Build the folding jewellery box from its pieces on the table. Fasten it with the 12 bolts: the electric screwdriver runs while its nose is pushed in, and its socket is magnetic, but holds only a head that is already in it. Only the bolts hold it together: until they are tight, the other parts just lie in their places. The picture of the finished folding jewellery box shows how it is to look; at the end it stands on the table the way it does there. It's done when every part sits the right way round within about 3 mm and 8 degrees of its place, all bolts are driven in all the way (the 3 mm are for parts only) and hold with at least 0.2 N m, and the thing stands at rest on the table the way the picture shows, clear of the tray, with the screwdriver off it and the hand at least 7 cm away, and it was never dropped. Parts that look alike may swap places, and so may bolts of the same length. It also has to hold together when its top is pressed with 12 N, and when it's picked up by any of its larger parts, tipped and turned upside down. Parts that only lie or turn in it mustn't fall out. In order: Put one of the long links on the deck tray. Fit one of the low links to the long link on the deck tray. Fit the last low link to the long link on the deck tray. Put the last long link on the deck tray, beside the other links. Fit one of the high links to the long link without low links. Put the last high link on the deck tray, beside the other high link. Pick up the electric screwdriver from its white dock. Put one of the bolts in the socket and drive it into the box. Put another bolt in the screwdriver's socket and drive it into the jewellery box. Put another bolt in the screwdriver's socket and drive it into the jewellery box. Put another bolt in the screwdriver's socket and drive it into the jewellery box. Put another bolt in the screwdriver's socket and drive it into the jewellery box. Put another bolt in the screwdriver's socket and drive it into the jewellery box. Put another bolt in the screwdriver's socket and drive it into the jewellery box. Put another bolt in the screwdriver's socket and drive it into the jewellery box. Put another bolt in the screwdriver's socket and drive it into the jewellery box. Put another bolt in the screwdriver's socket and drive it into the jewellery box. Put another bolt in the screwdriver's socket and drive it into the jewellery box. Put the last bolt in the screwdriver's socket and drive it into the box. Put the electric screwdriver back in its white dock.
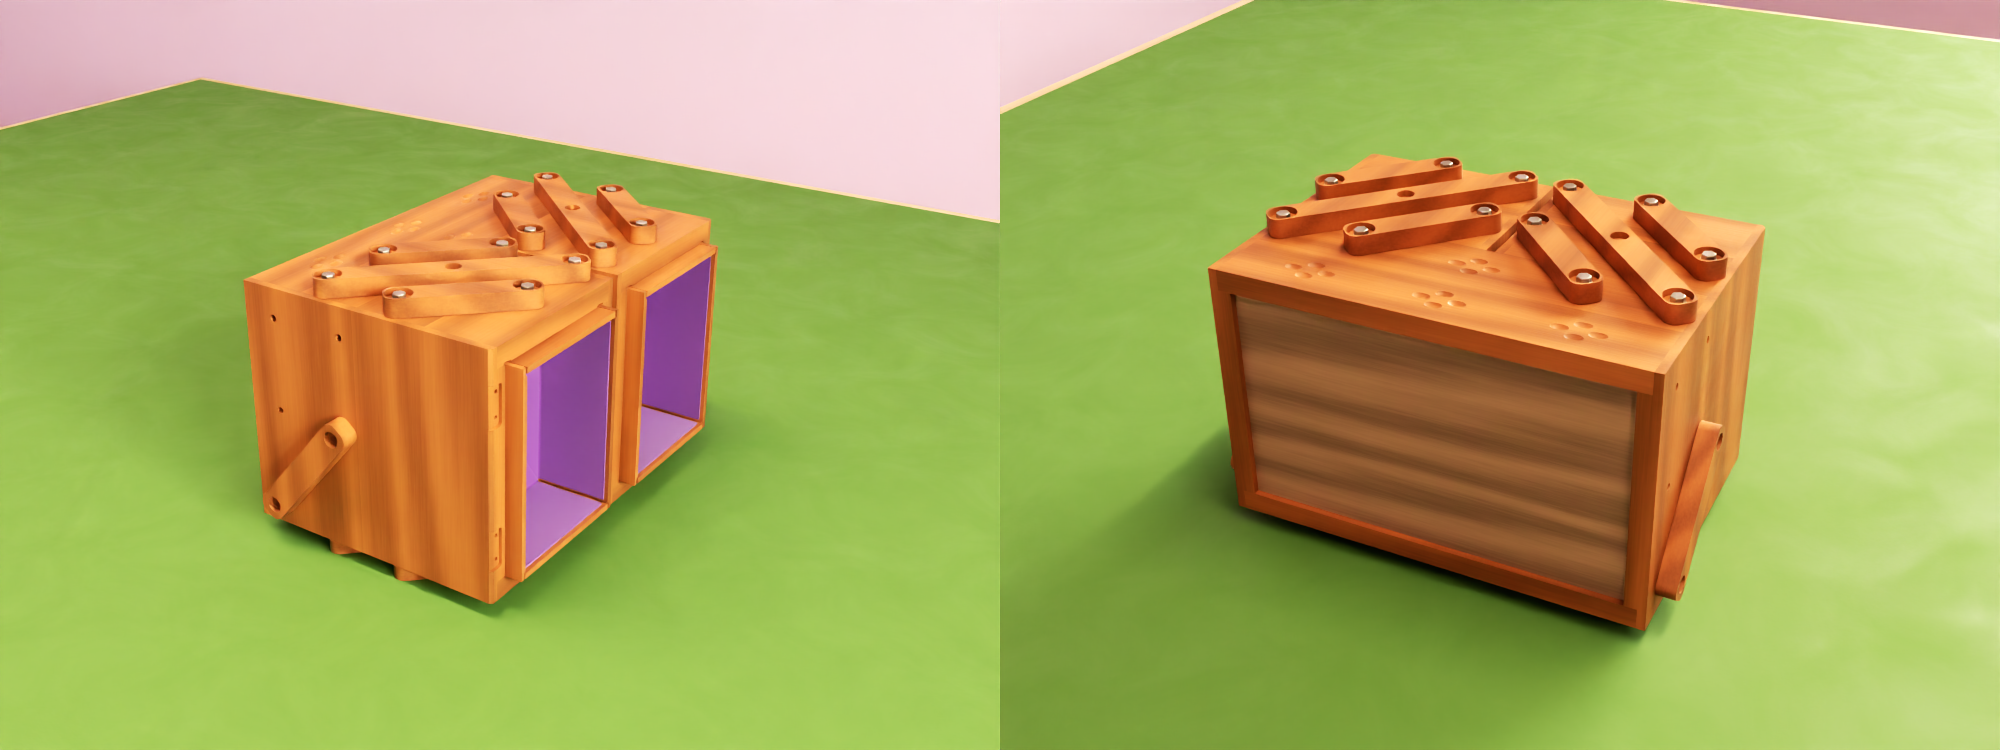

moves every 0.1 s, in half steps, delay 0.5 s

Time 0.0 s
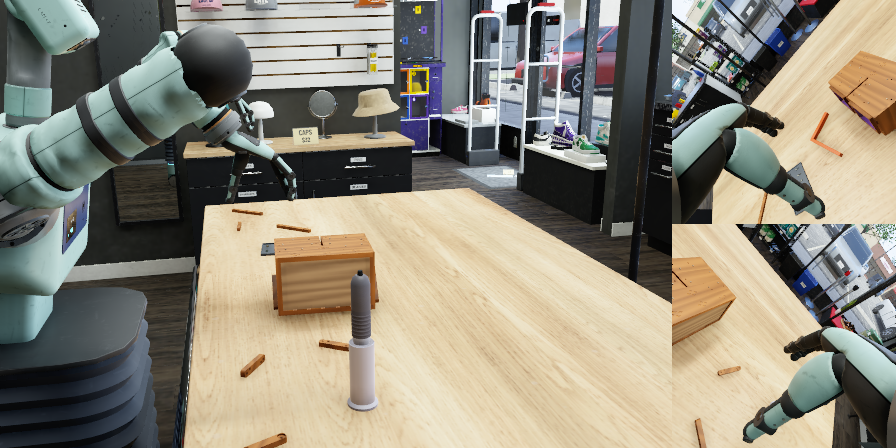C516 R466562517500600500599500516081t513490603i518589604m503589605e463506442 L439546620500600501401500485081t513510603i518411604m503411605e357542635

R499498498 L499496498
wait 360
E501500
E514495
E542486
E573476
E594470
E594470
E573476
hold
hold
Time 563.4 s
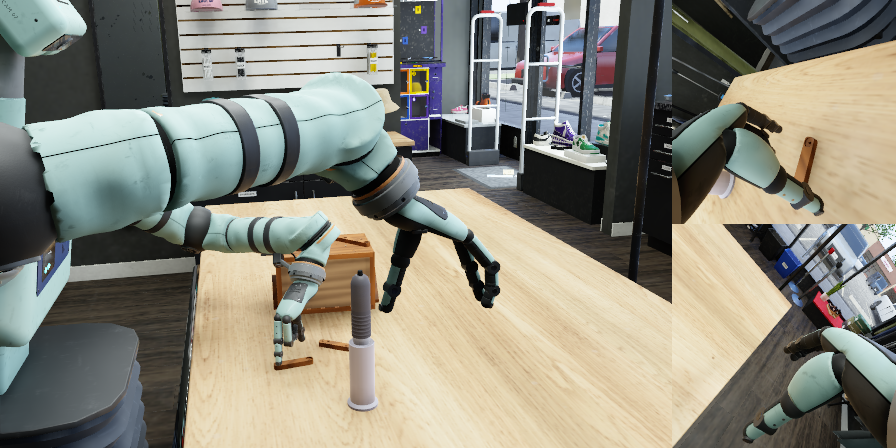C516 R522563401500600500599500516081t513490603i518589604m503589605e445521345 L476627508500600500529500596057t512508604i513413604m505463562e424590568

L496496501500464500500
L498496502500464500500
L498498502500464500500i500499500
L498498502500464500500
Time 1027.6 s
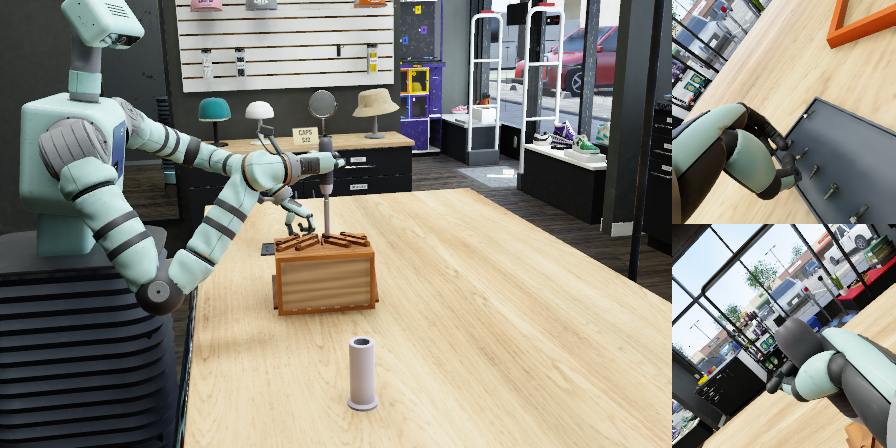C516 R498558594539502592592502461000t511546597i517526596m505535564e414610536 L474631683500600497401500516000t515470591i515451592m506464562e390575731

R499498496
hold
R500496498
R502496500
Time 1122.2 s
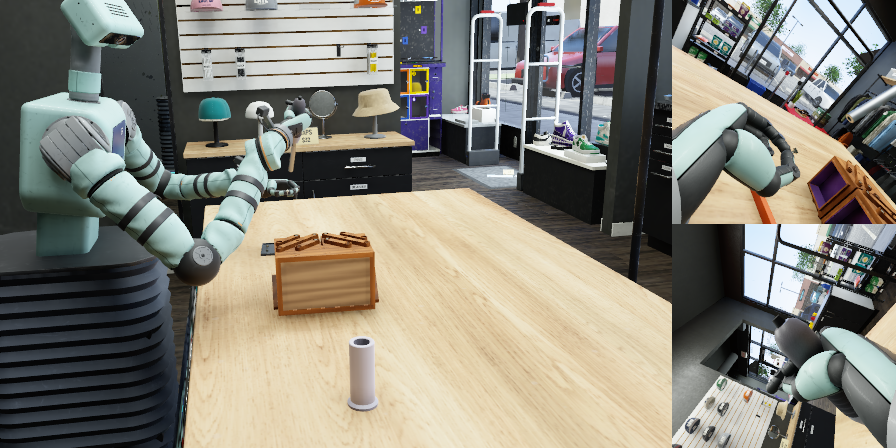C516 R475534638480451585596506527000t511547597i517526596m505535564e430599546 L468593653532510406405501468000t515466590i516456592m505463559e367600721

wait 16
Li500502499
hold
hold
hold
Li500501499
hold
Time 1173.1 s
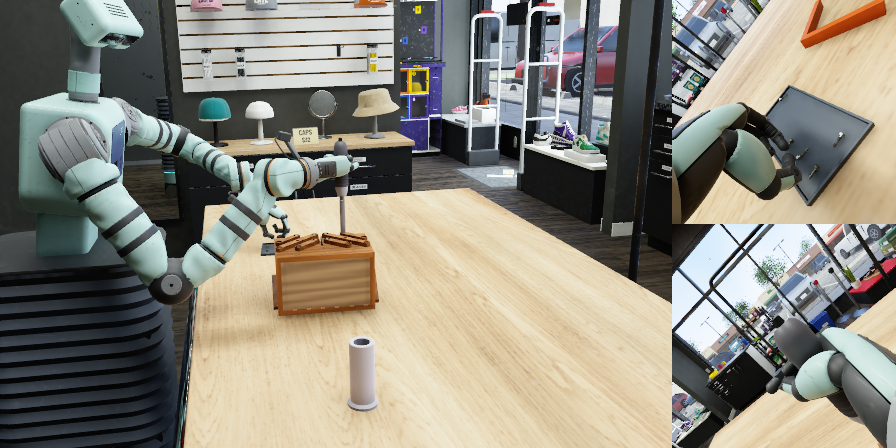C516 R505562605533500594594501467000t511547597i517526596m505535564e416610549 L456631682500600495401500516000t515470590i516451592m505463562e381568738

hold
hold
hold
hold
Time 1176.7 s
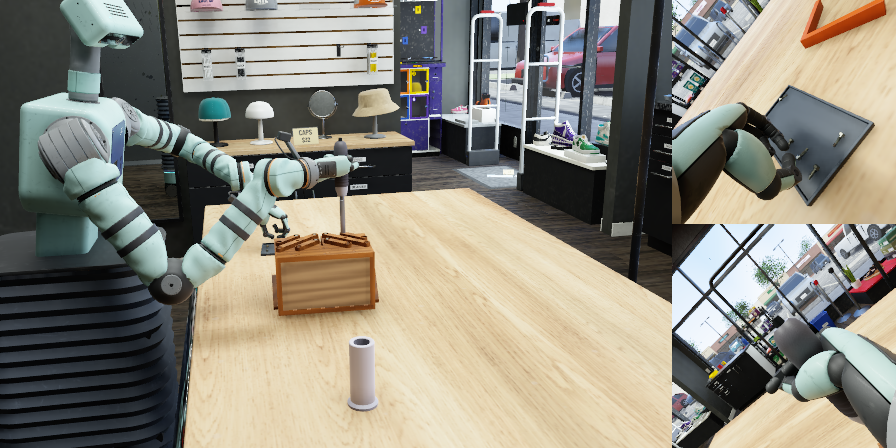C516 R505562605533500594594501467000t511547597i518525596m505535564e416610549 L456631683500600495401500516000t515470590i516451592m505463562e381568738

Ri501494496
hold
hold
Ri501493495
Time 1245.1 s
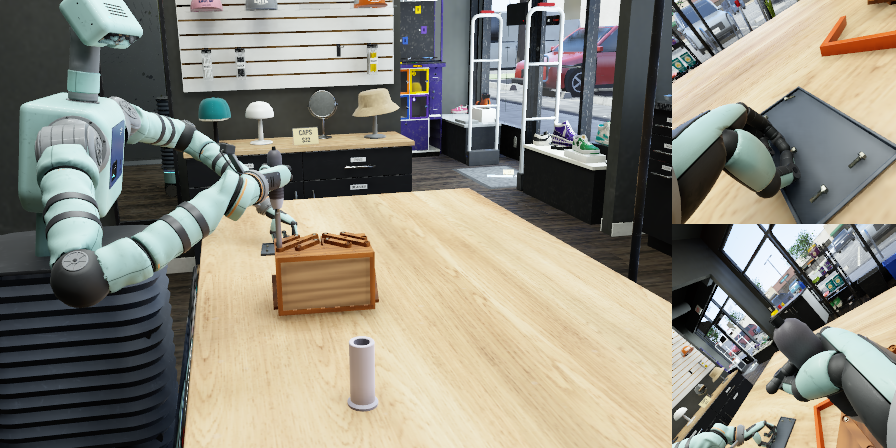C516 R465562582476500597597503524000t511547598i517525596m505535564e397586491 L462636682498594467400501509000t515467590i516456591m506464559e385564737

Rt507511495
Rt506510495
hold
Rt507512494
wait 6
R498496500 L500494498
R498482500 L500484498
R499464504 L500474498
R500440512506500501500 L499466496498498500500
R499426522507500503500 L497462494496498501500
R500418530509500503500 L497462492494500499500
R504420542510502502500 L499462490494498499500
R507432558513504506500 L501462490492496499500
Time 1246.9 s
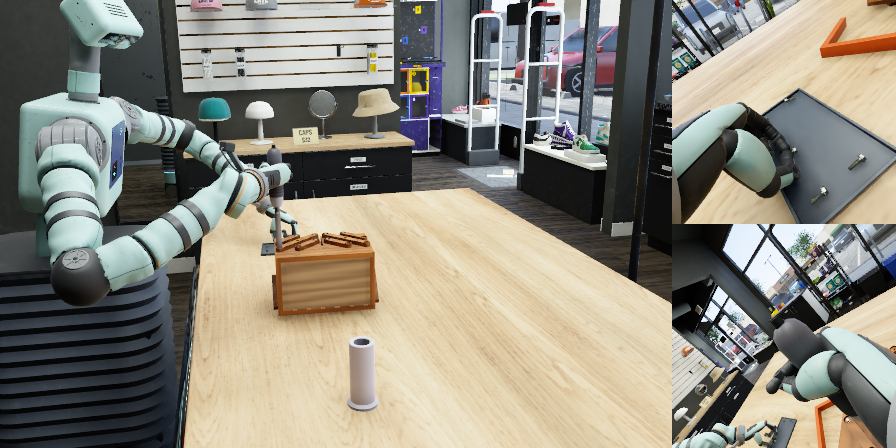C516 R465559582476499597597503524000t511547598i517525596m505535564e399583490 L462634682497594467400500509000t515467590i516456591m506464559e384563738

R504450566515502506500e564412511 L501464490488496498500
R505472562515502506500e557528546 L499472492488498498500
R510488555515506506500 L499480492490498499500
R518494552515508506500 L501480492492498499500
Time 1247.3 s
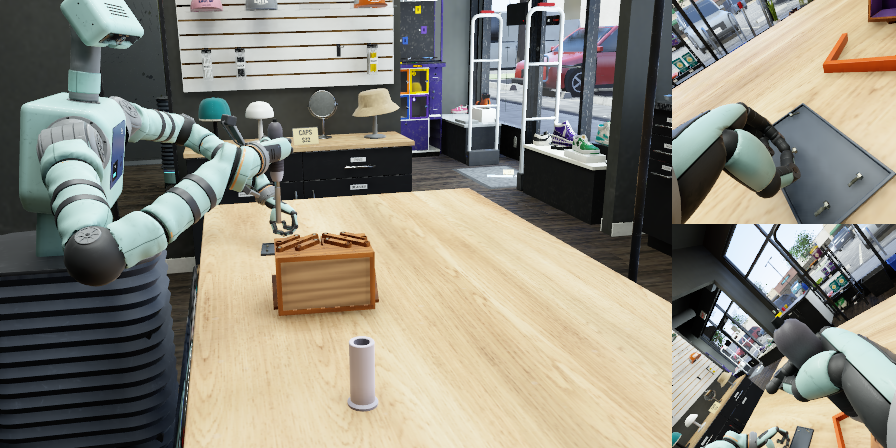C516 R466543587476493597597503524000t511547598i517525596m505535564e409570488 L462627681498593464400501508000t515467590i516456591m506464559e384559739

R516494566517508508500 L501478490490496498500
R514496583520508509500 L501476490486496498500
R514498593522506511500 L501476490484496498500
R514502595524504511500 L501478490486494498500
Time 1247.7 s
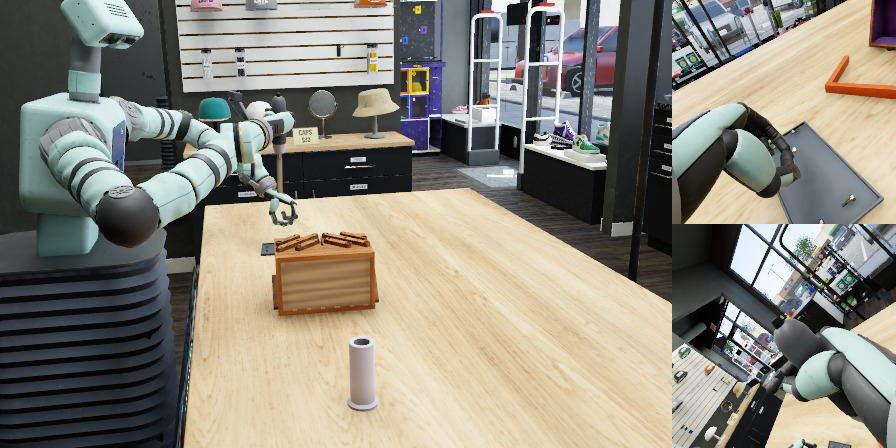C516 R467534601477481596597505524000t511547598i517525596m505535564e422572497 L463620678500590456400502505000t515467590i516456591m506464559e383556740

R511502587521500507500 L498478488486494498500
R507500574518492501500 L498476488486496498500
R502500552514490500500 L500478486486496498500
R500502530510492499500 L500478486485496496500
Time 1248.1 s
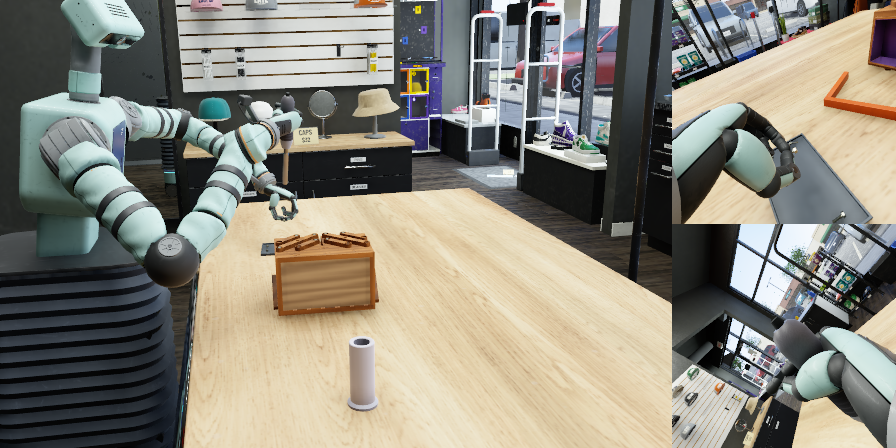C516 R472533617484466593598508520000t511547598i517525596m505535564e429594524 L464616676502586449400504502000t515467590i516456591m506464559e382555740

R500500512 L500478486485496496500
R498498502 L500480486484494498500
R498498498500500500500 L498480486484494498500
L498480486486496498500
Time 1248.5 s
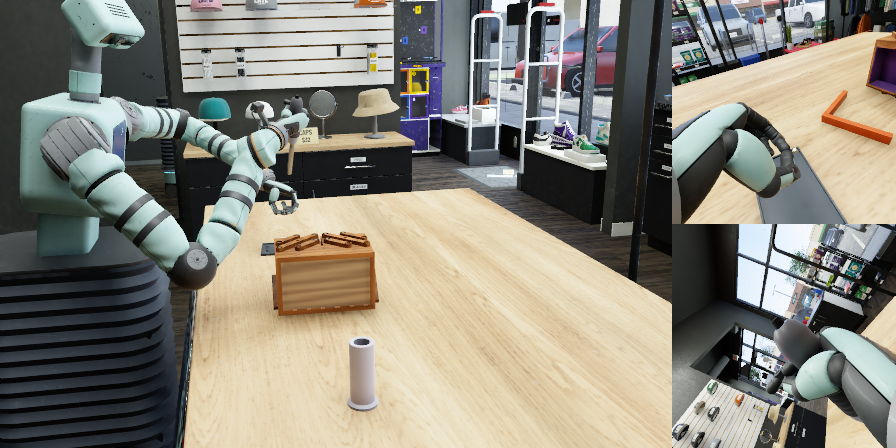C516 R474533635482451585596508525000t511547597i517525596m505535564e430599543 L464611674505579439400505498000t515467590i516456591m506464559e381556741

R498496498 L500482486486496498500
L500484486486496498500
L500484486486494498500
L500484486485494496500
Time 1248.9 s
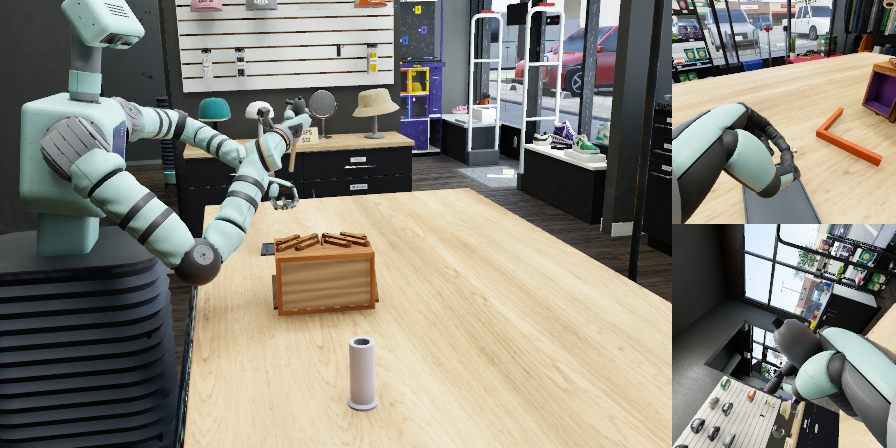C516 R474534638479449583596506528000t511547597i517525596m505535564e430599544 L465607671509571431400506493000t515467590i516456591m506464559e379557741

L500484486485496496500
L498486486486496498500
L500486486486494498500
L500486486486494498500
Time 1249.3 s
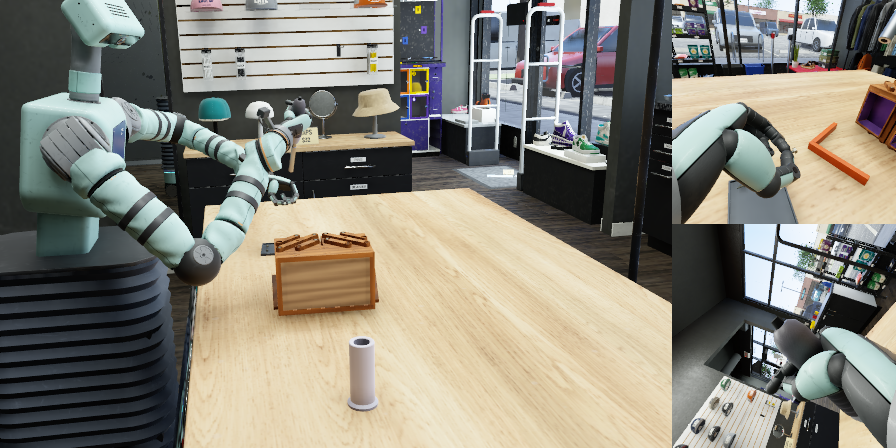C516 R475534638479448583596506528000t511547597i517525596m505535564e430599544 L465603668512563424401506489000t515467590i516456591m506464559e378560741

L500488486486496498500
L500488486486496498500
L500488488485494496500
L498488486485494496500
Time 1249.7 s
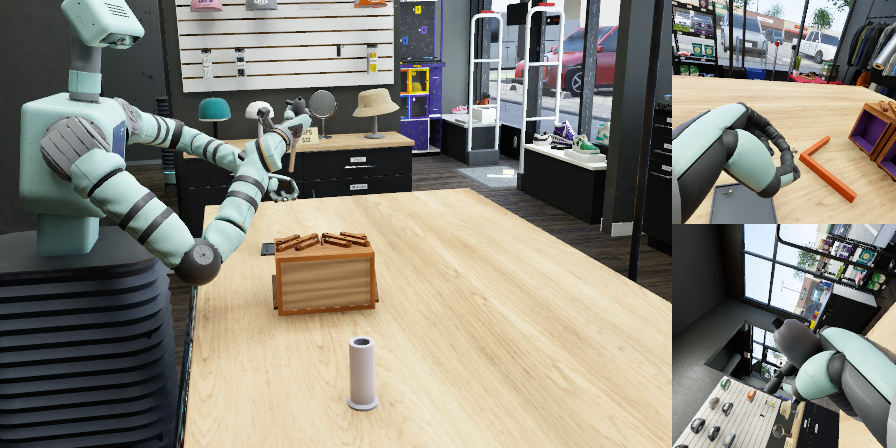C516 R474534638479449583596506528000t511547597i517525596m505535564e430599544 L466600666516554418401506484000t515467590i516456591m506464559e376566740

L498490486486496498500
L500490486486496498500
L502488486486494498500
L502490486484494498500
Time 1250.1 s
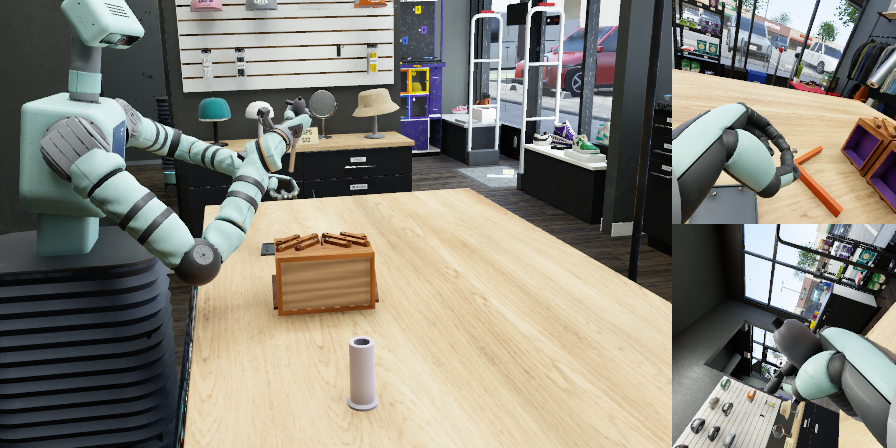C516 R475534638479449583596506528000t511547597i517525596m505535564e430599544 L466598663520544413402506480000t515467590i516456591m506464559e374573738

L500492486486496498500
L498490486485496496500
Rt507512493 L500490484485494496500
L502492484486494498500
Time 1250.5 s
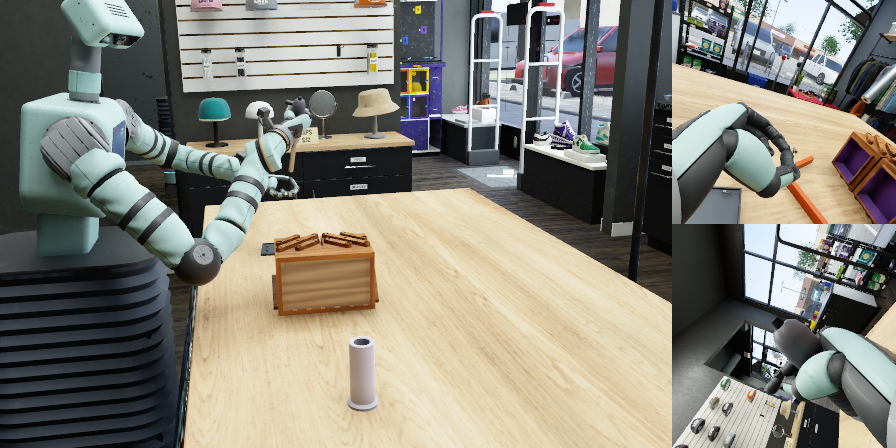C516 R474534638479449583596506528000t511547597i517525596m505535564e430599544 L467596660524534409403505476000t515467590i516456591m506464559e372581735

Ri502493496 L502494484486496498500i500501500
Rt507511494 L501494482486496498500
Ri502493495 L499496482488494498500
Rt507510495i502491493 L500498484490496498500
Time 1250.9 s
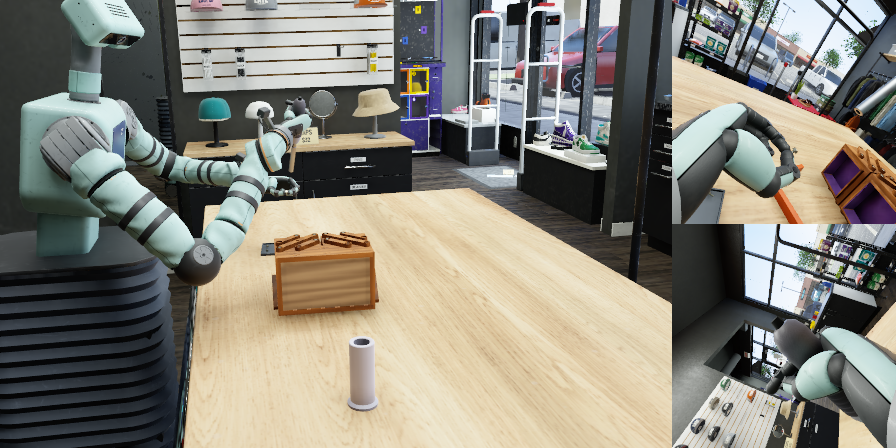C516 R475534638479449583596506528000t511547597i517525596m505535564e430599544 L467594658527524407404503473000t515467590i516456591m506464559e371587732

L499498490494498499500
Ri501493495
L498496498
hold
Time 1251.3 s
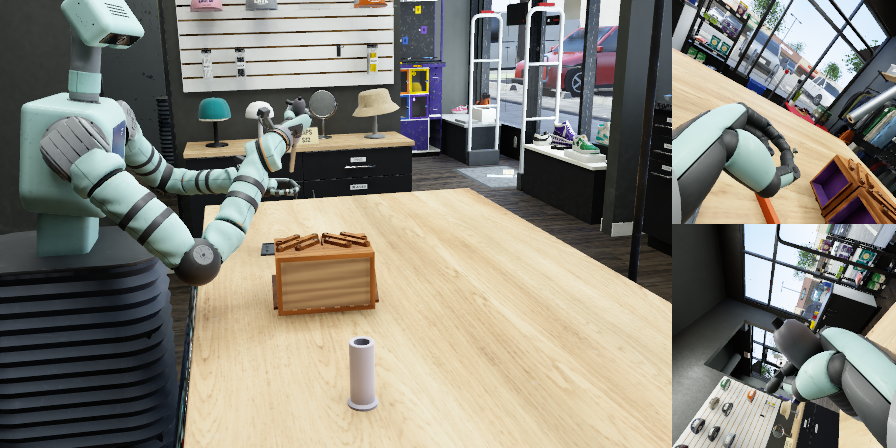C516 R475534638479449583596507528000t511548597i517526597m505535564e430599544 L468593654532512406405501468000t515467590i516456591m506464559e368598723

Ri502493495
hold
hold
hold
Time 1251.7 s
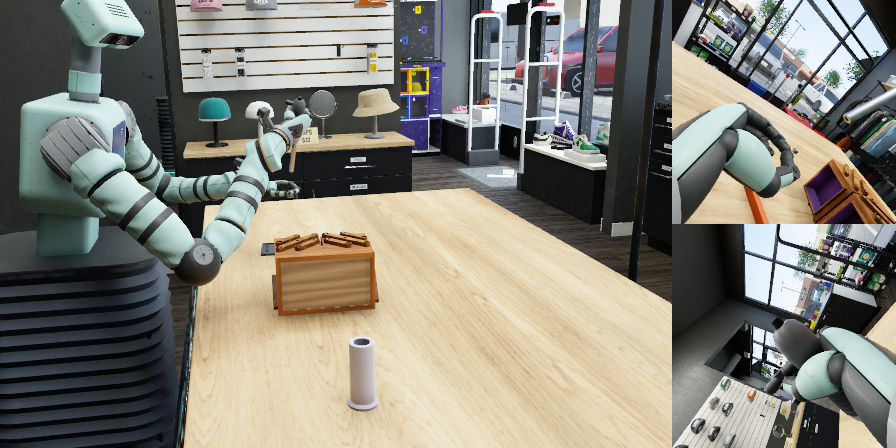C516 R475534638479448583596506528000t511547597i517525596m505535564e430599544 L469593653533508406406500467000t515467590i516456591m506464559e368600721

Li500501499
hold
hold
hold
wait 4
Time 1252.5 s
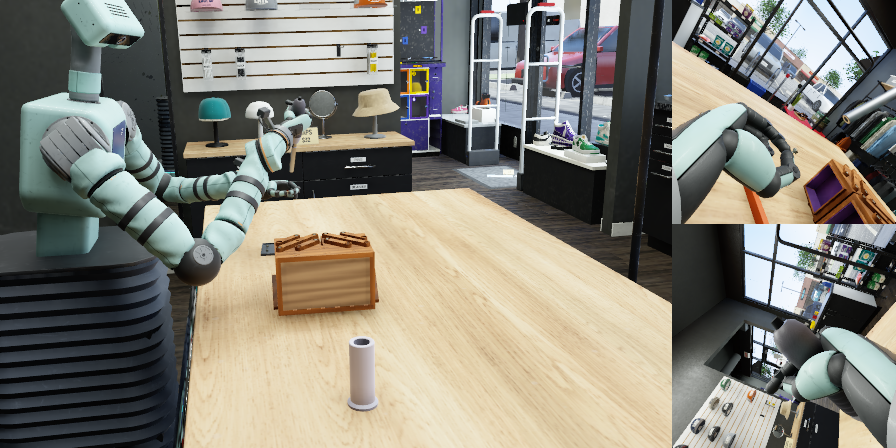C516 R475534638479448583596506528000t511547597i518525596m505535564e430599544 L469593653533508406406500467000t515467590i516456591m506464559e368600721

hold
hold
hold
hold
hold
hold
hold
hold
hold
hold
hold
hold
hold
hold
hold
hold
hold
Ri502492494
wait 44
R496496499502498498500
R491500497503492495500
R488506498505488491500
R485512496506482487500
R485516492508478485500
R486518488510478484500
R484518486511478482500
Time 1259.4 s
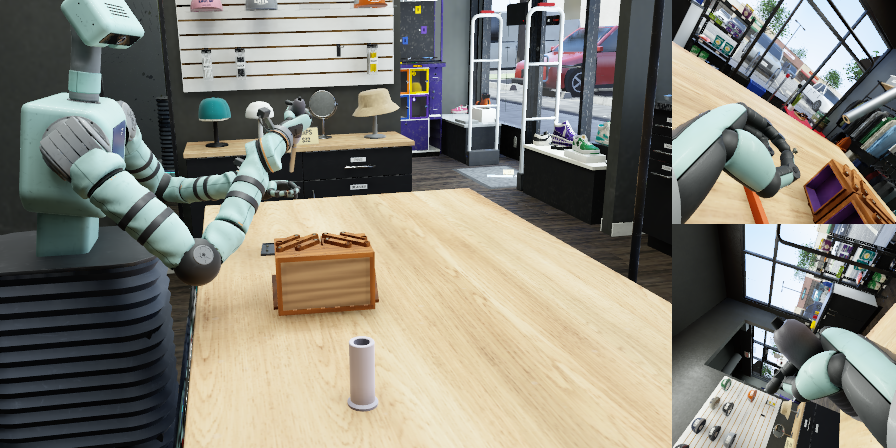C516 R474534638477448582595505530000t511547597i518525596m505535564e431597542 L468593653533508406406500467000t515467590i516456591m506464559e368600721

R480516489510476482500
R480516491510474482500
R481516493509474480500
R481518495508478483500
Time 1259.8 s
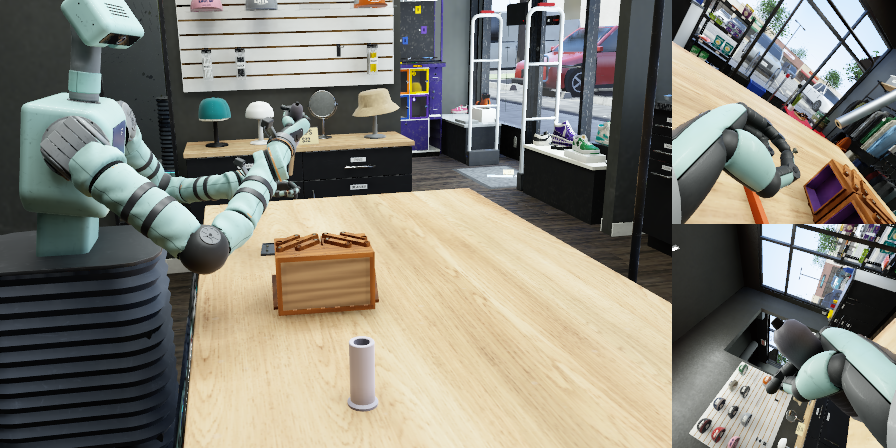C516 R471537637463447576591496541000t511547597i518525596m505535564e438587532 L469593653533508406406500467000t515467590i516456591m506464559e368600721

R483518496506482485500
R488516502504486489500
R493516509503492493500
R494512511
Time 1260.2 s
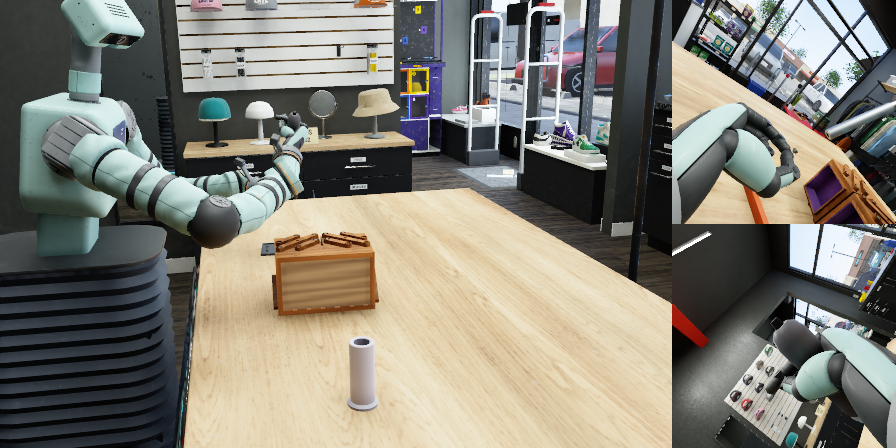C516 R467542634442447562580479556000t511547597i518525596m505535564e444572528 L468593653533509406406500467000t515467590i516456591m506464559e368600721

R495504507
R496498501
hold
R498496498
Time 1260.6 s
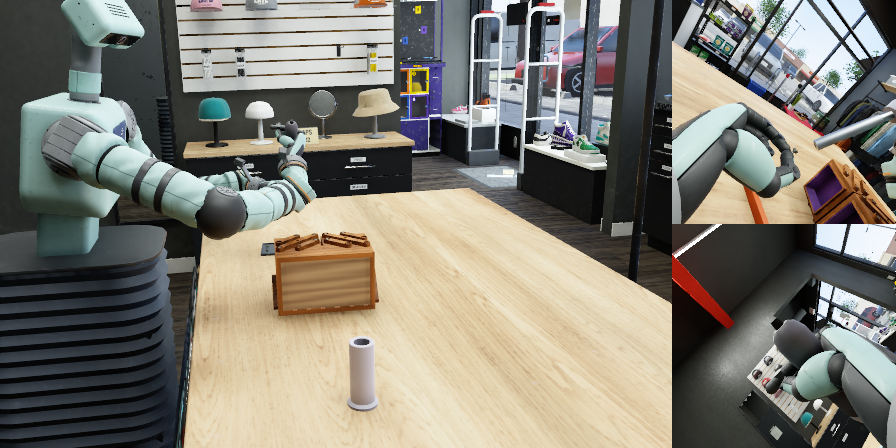C516 R464547633431450552570469564000t511547597i518525596m505535564e446572533 L469593653533509406406500467000t515467590i516456591m506464559e368600721

hold
hold
hold
hold
hold
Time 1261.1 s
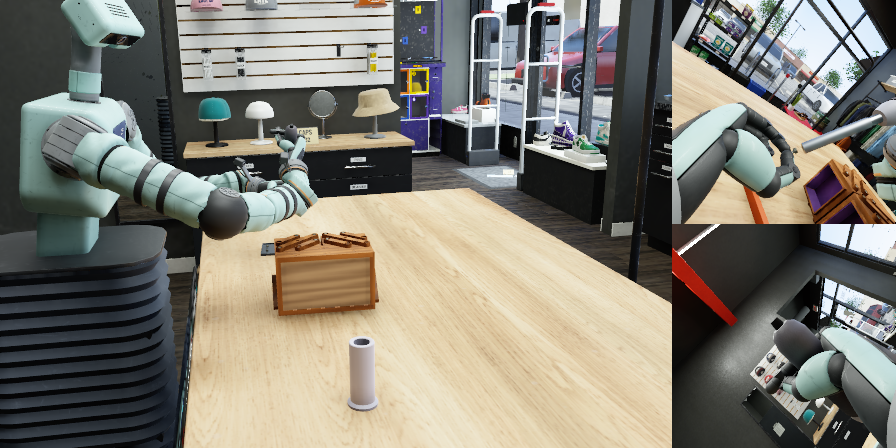C516 R463549635430450551570469565000t511547597i518525596m505535564e446573533 L469593653533508406406500467000t515467590i516456591m506464559e368600721

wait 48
R498498498
R498500498
R498500500
R498500500
R496500501
R496498501
R496498501
R496498501
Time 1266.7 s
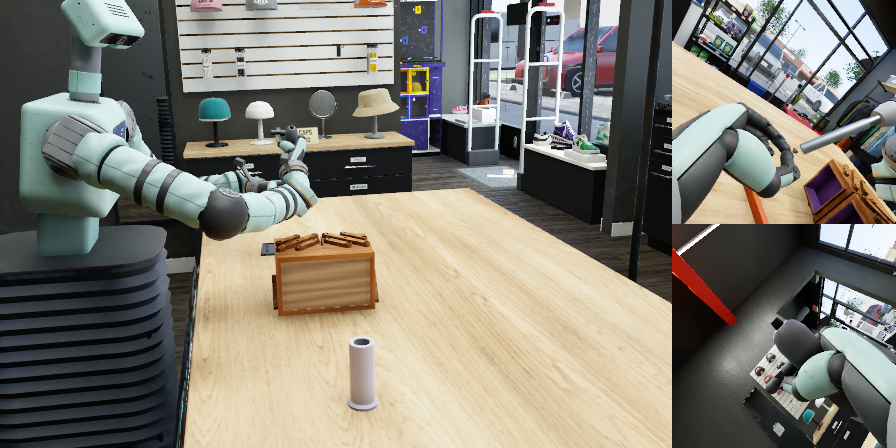C516 R464549635430450551570469565000t511547597i518525596m505535564e446573534 L469593653533509406406500467000t515467590i516456591m506464559e368600721

R498498500
R498496502
R498494502t507510495
R498494502
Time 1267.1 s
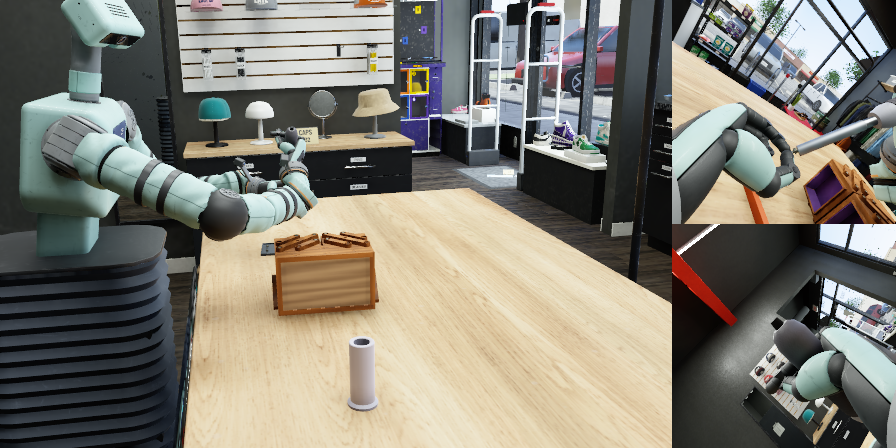C516 R463550635430450551570469565000t511547597i518525596m505535564e446573534 L469593653533508406406500467000t515467590i516456591m506464559e368600721

R496494501
R494494501
R494494499
R493496497
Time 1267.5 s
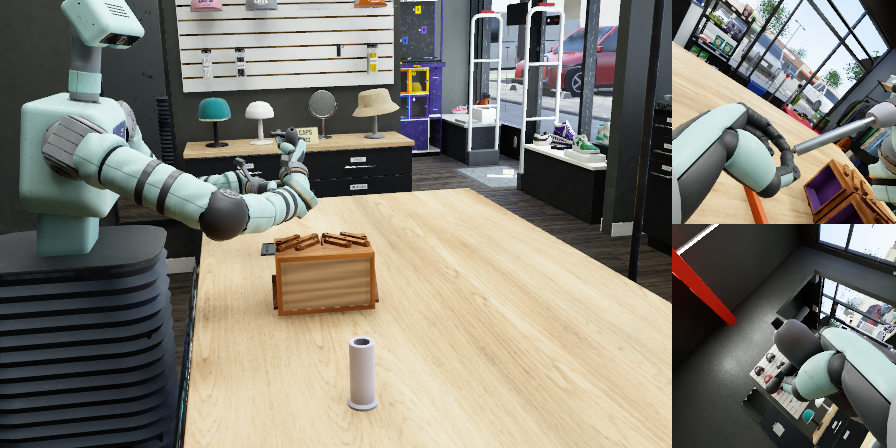C516 R463550636430450551570469565000t511547597i518525596m505535564e446573535 L469593653533508406406500467000t515467590i516456591m506464559e368600721

R495498497502498498500
R497500496501494496500
R498498498499492494500
R498496502495492495500
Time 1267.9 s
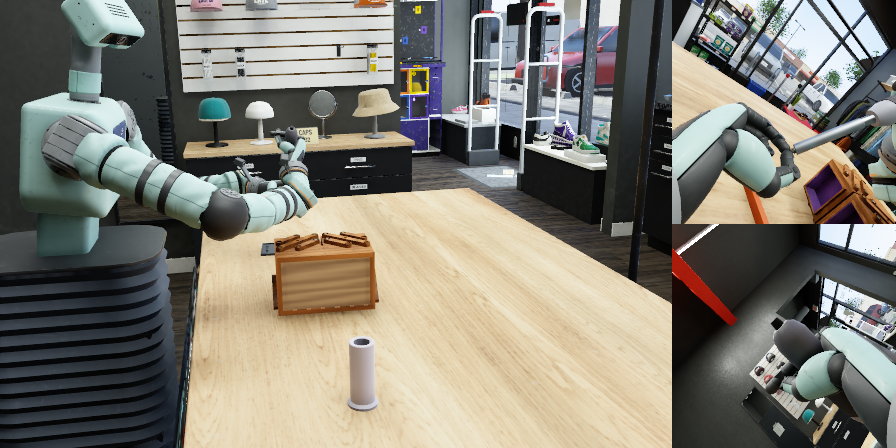C516 R463550636430450551570469565000t511547597i518525596m505535564e446573535 L469593653533508406406500467000t515467590i516456591m506464559e368600721

R499492510492498499500
R498488516488508504500
R499488520487514506500
R499488518487514506500
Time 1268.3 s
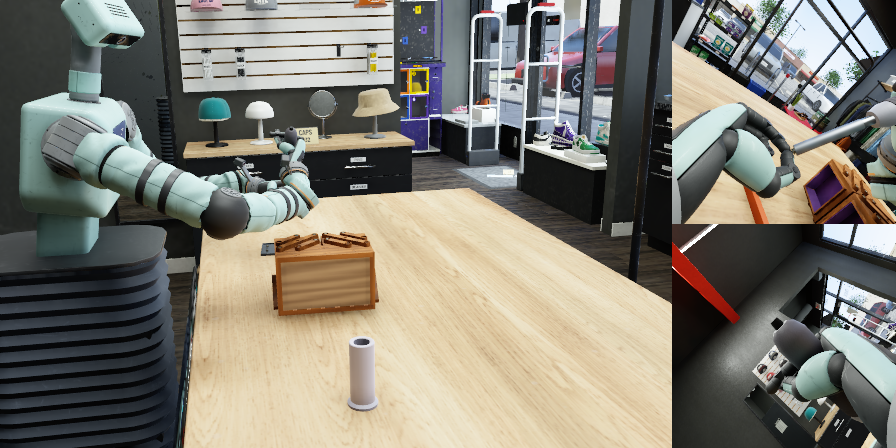C516 R463550636427452549566467567000t511547597i518525596m505535564e447572536 L469593653533509406406500467000t515467590i516456591m506464559e368600721

R498490512488508504500
R497492507492500499500
R496494503495494495500
R494496501499492494500
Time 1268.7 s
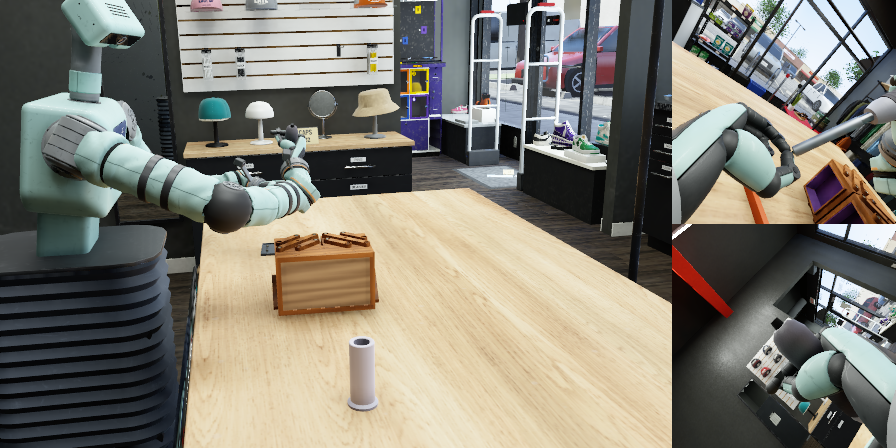C516 R463549640430454555570474567000t511547597i518525596m505535564e447570535 L469593653533508406406500467000t515467590i516456591m506464559e368600721

R496498501499494496500 L498496498
R496496501
R496494499
R497492496
